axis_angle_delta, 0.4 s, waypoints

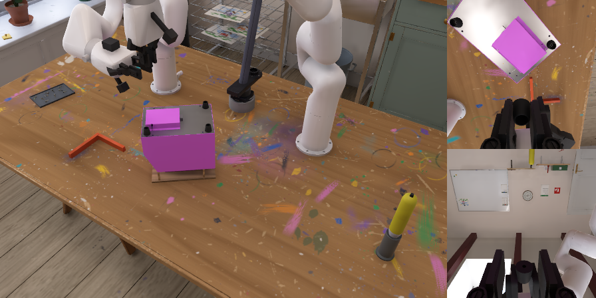R 425 -88 343, 0 100 -1, -100 0 0, 34. L 423 -52 395, 0 0 -100, 100 -10 0, 17. Camera 1132 649 928, -63 -41 -66, -55 84 1

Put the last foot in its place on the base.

right position: -0.8 -11.9 -3.1; rotation: -1.00 0.00 0.02 17.3; gripper: 1.0
left position: -1.2 -3.9 -10.6; rotation: 0.00 0.00 -1.00 28.4; gripper: 0.0
